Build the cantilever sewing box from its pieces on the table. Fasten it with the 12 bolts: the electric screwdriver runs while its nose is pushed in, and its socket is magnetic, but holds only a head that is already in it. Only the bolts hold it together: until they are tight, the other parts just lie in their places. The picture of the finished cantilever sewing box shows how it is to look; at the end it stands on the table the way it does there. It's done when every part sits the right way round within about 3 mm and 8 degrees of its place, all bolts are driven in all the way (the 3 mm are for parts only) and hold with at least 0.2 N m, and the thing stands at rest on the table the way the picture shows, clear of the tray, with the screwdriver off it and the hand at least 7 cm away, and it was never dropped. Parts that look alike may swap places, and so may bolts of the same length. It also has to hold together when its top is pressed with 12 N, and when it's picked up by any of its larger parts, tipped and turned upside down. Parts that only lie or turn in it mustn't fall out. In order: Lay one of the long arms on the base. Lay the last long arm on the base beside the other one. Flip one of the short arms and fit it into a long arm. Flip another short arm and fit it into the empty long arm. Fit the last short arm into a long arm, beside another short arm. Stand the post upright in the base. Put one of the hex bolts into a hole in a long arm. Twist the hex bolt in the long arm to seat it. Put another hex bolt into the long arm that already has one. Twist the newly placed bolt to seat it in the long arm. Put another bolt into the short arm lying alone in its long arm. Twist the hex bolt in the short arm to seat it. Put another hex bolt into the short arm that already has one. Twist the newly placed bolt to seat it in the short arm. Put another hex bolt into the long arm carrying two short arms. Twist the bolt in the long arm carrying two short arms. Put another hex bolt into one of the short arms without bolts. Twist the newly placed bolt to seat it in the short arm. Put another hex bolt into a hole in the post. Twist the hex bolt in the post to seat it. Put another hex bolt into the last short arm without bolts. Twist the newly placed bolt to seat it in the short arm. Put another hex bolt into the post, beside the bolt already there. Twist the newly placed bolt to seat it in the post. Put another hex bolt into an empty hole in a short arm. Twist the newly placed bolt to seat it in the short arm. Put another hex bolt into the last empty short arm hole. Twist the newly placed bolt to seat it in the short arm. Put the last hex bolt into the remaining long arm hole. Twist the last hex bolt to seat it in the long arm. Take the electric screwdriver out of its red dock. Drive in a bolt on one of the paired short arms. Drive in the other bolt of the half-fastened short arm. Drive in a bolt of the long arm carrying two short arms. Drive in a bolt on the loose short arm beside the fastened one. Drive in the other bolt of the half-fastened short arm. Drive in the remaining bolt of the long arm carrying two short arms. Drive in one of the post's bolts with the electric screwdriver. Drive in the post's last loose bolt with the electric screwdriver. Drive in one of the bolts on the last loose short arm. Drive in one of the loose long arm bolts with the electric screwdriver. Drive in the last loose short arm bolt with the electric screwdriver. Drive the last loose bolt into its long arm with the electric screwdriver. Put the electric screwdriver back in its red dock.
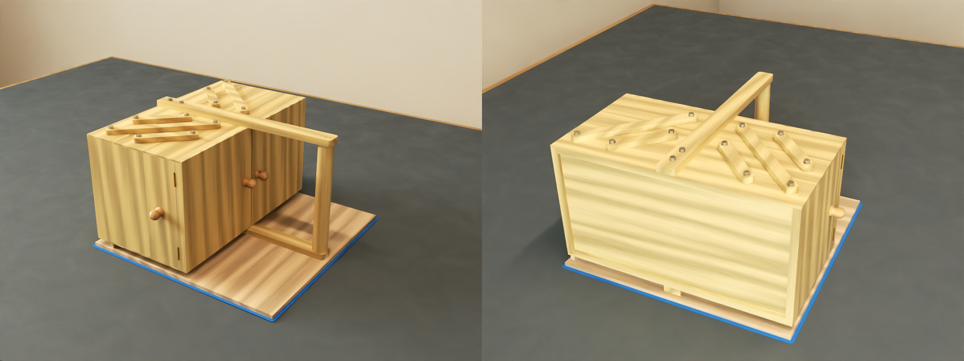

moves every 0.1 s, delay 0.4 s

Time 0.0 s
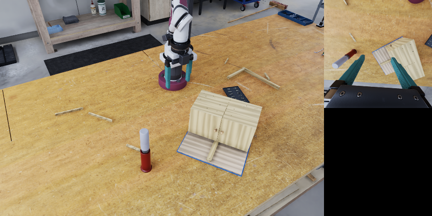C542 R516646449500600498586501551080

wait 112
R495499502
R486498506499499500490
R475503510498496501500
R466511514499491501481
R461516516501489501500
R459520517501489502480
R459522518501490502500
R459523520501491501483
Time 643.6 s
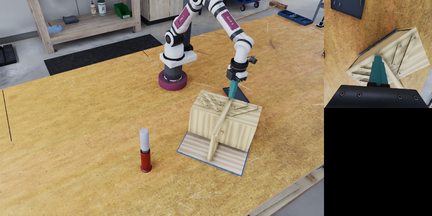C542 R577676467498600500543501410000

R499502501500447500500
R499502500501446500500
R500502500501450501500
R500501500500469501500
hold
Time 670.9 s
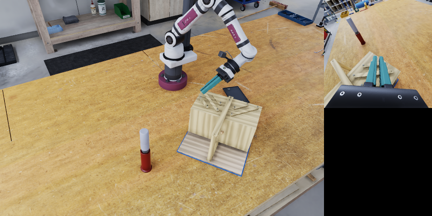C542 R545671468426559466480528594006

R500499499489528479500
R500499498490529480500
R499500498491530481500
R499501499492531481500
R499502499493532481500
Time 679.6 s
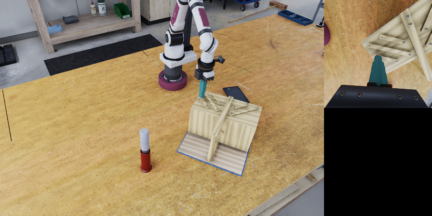C542 R544677467498600500535501406000

R500501500500553500500
R500501500500554500500
R500501500499543500500
R500501500499522500500
hold
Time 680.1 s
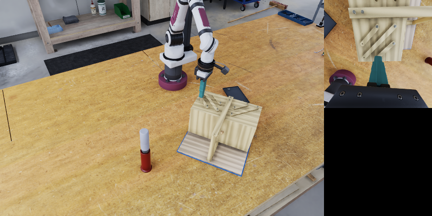C542 R544677468499600502439501421000

hold
hold
hold
hold
hold
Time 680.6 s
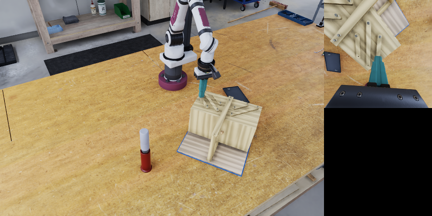C542 R544677468500600501405501469000

hold
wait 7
R500499500
R500498500500493500500
R500498500500473500500
R500498500500455500500
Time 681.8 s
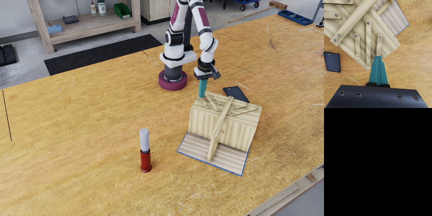C542 R544677468500600501405501469000

R500499500501448500500
R500500500501447500500
R500500500500447500500
R500500500500447500500
R500500500500447500500
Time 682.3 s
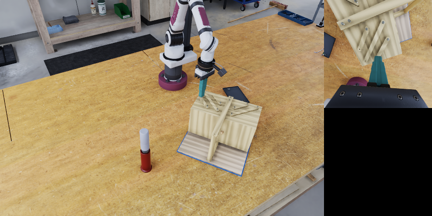C542 R544676468500600501430501429000

R500500500500447500500
R500500500500447500500
R500500500501447500500
R500500500501447500500
R500500500500454500500
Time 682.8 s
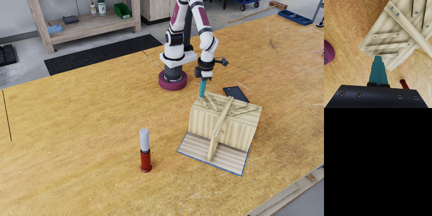C542 R544676467498600500524501403000

R500502500500474500500
R500503500500492500500
R500503500
hold
hold
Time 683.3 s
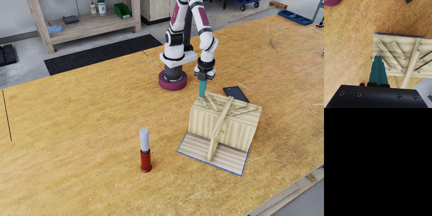C542 R544676467499600499592501460000

R500501500500507500500
R500501500500527500500
R500501500500546500500
R500501500500553500500
R500501500500554500500
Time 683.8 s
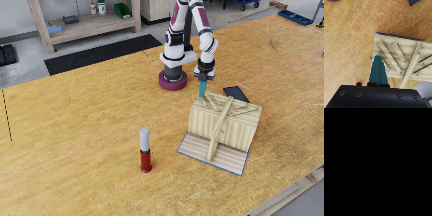C542 R544677467499600499592501461000

R500501500500554500500
R500501500500554500500
R500501500500554500500
R500501500500554500500
R501501500500554500500
